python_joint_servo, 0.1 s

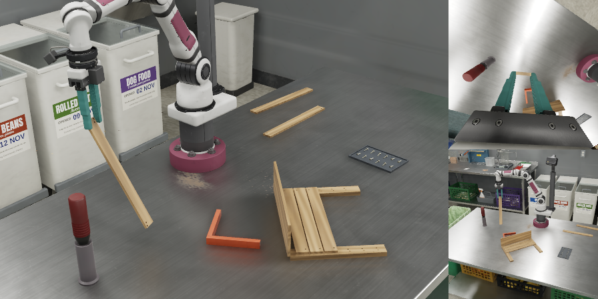R joints 79 25 71 -30 101 -131, 90 -425 308, 3 1 -100, -34 94 0, 31. Camera 1293 -1259 952, -61 65 -45, 74 67 -3
arm.servo_j([1.380, 0.429, 1.247, -0.521, 1.768, -2.278])
arm.gripper.move(0.031)

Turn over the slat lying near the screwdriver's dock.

arm.servo_j([1.262, 0.417, 1.286, -0.665, 1.727, -2.120])
arm.gripper.move(0.026)
